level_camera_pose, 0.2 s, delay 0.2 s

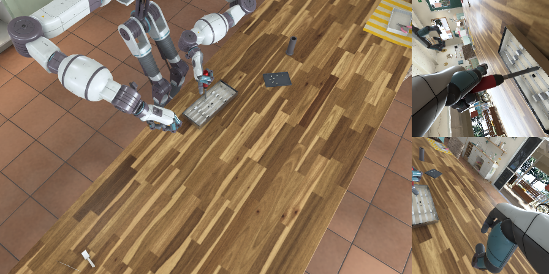R -169 1185 745, 0 100 0, 100 0 -8, 17, tips 25 32 133, 26 85 135, 9 55 93. L 60 1283 1089, 88 39 -28, 31 0 95, 0, tips 84 -118 98, 32 -40 84, 7 -41 73. Base. Camera 1469, 0 86 51, 100 0 0
R458796436500600500600500492017t500500500i500500500m500500500 L515821522588539472531500595000t500500500i500500500m500500500 B500500500

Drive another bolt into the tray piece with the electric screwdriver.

Rm500499500 L515822522588539472531500595000t499500501i500498495m500494497
